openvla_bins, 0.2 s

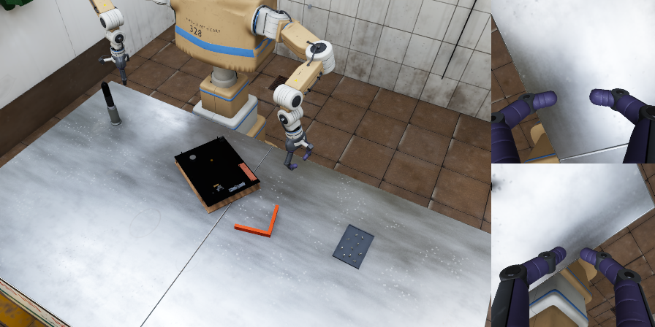R -558 -382 1901, -6 65 76, -35 -73 59, 16, tips 0 -16 146, 0 16 147. L 207 1 1563, 23 72 66, -75 56 -35, 34, tips 0 26 130, 0 -25 130. Base. Camera 1270, 0 -66 -75

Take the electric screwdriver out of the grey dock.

129 129 122 127 146 148 44 128 125 128 128 131 128 128 128 128 128 128 128 69 128 128 128 128 128 128 128 128 128
